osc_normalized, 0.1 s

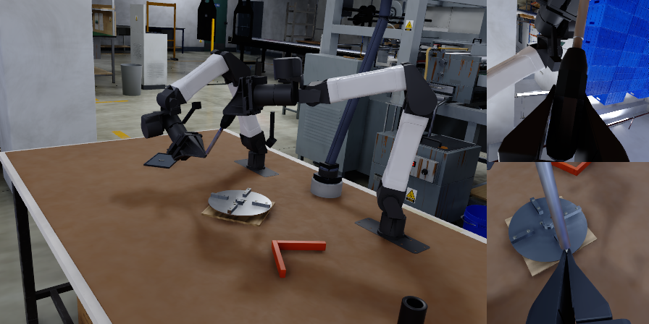R 381 -147 139, -5 84 -54, 97 18 19, 1. L 345 -79 277, 46 -87 -14, 88 47 3, 29. Camera 1032 922 531, -57 -76 -31, -81 58 6

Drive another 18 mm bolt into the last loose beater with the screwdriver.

[0.000, 0.000, 0.000, 0.000, 0.000, 0.000, 0.72, 0.000, 0.000, 0.000, 0.000, 0.000, 0.000, 0.52]
